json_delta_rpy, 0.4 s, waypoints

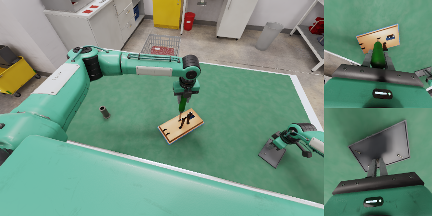R 523 -531 15, 0 0 -100, -69 72 0, 10. L 560 9 239, 3 0 -100, 34 -94 1, 33. Base. Camera 125 14 773, 56 14 -82, 23 -97 0

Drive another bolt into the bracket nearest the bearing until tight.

{"right": {"position": {"x": 6.1, "y": 4.1, "z": 0.6}, "rotation": {"roll": 0.1, "pitch": -0.1, "yaw": 0.0}}, "left": {"position": {"x": 0.4, "y": 0.2, "z": 1.1}, "grip": 0.21}}
